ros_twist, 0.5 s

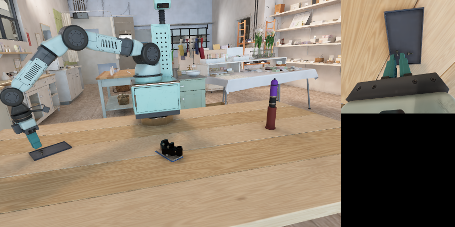R 249 -551 40, -10 12 -99, 77 63 0, 13. Camera 1149 -133 392, -94 18 -29, 20 98 -6

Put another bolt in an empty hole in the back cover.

twist: {linear: {x: -0.018, y: 0.022, z: -0.011}, angular: {x: 0.00, y: 0.00, z: 0.00}}
gripper: {position: 0.013}
